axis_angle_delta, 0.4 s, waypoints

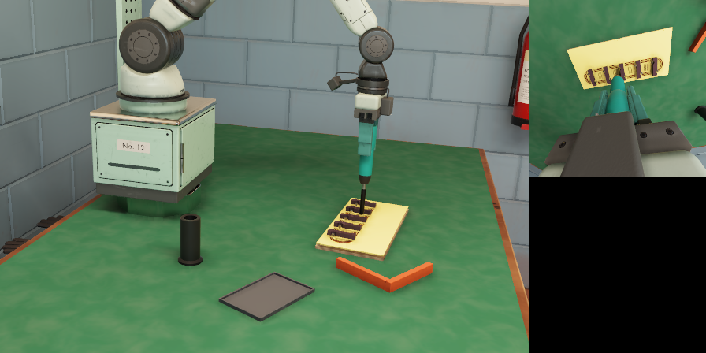R 479 17 183, 0 0 -100, -13 -99 0, 34. Camera 577 -1385 552, -21 93 -31, 97 24 4

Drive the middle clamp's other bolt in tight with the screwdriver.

position: 0.0 0.0 0.3; gripper: 0.0
